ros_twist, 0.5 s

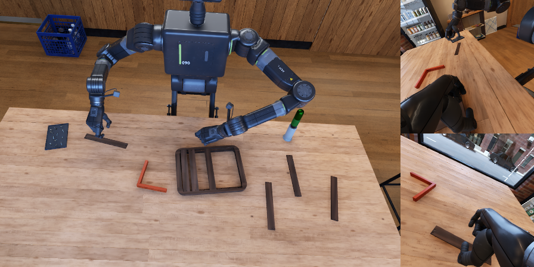R 313 -398 838, 5 20 -98, 97 -23 0, 23, tips 16 21 106, 17 74 107, 6 43 74, -10 40 66, -21 39 59. L 301 74 826, -34 -4 -94, -12 99 0, 21, tips 17 -22 106, 17 -72 108, 6 -44 74, -10 -40 66, -21 -39 59. Base. Camera 1090 2 1881, -61 3 -79, -2 100 6

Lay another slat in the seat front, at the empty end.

right_twist: {linear: {x: -0.001, y: -0.002, z: -0.054}, angular: {x: 0.00, y: 0.00, z: 0.00}}
right_gripper: {position: 0.022}
right_thumb: {thumb_x: 0.000, thumb_y: 0.000, thumb_z: 0.000}
right_index: {index_x: 0.000, index_y: 0.000, index_z: 0.000}
right_middle: {middle_x: 0.000, middle_y: 0.000, middle_z: 0.000}
right_ring: {ring_x: 0.000, ring_y: 0.000, ring_z: 0.000}
right_little: {little_x: 0.000, little_y: 0.000, little_z: 0.000}
left_twist: {linear: {x: 0.000, y: 0.000, z: 0.000}, angular: {x: 0.00, y: 0.00, z: 0.00}}
left_gripper: {position: 0.021}
left_thumb: {thumb_x: 0.000, thumb_y: 0.000, thumb_z: 0.000}
left_index: {index_x: 0.000, index_y: 0.000, index_z: 0.000}
left_middle: {middle_x: 0.000, middle_y: 0.000, middle_z: 0.000}
left_ring: {ring_x: 0.000, ring_y: 0.000, ring_z: 0.000}
left_little: {little_x: 0.000, little_y: 0.000, little_z: 0.000}
cmd_vel: {linear: {x: 0.000, y: 0.000}, angular: {z: 0.000}}
